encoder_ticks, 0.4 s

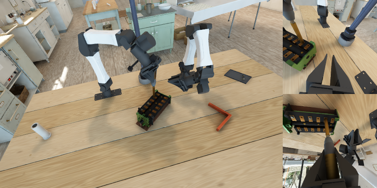R joints 56 -4 93 53 89 -1, 260 -3 212, 34 51 -79, -84 55 0, 30. L joints 8 8 132 74 35 48, 193 122 115, -42 -77 -47, -86 50 -6, 16. Camera 820 -148 682, -70 9 -70, 23 97 -11
2683,1997,3112,2654,3066,2037,30,2135,2135,3549,2887,2442,2590,16

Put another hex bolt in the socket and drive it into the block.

2683,1995,3106,2659,3067,2040,25,2135,2135,3549,2887,2442,2590,16
